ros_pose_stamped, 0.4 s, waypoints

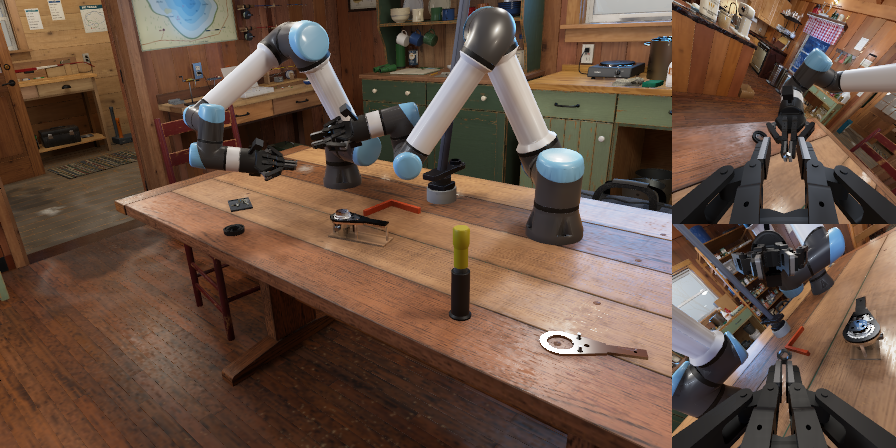R 436 -266 195, -76 61 -21, 60 56 -57, 4. L 393 -157 279, 70 -69 -19, -55 -68 48, 30. Camera 1416 995 641, -63 -68 -38, -71 70 -8
right_pose: {position: {x: 0.4360, y: -0.2657, z: 0.1954}, orientation: {x: -0.468, y: -0.621, z: -0.016, w: 0.628}}
right_gripper: {position: 0.0038}
left_pose: {position: {x: 0.3932, y: -0.1572, z: 0.2793}, orientation: {x: 0.764, y: -0.103, z: 0.508, w: 0.386}}
left_gripper: {position: 0.0300}

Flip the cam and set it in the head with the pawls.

right_pose: {position: {x: 0.4545, y: -0.2430, z: 0.2338}, orientation: {x: -0.401, y: -0.524, z: -0.087, w: 0.746}}
right_gripper: {position: 0.0002}
left_pose: {position: {x: 0.3929, y: -0.1575, z: 0.2799}, orientation: {x: 0.759, y: -0.101, z: 0.509, w: 0.393}}
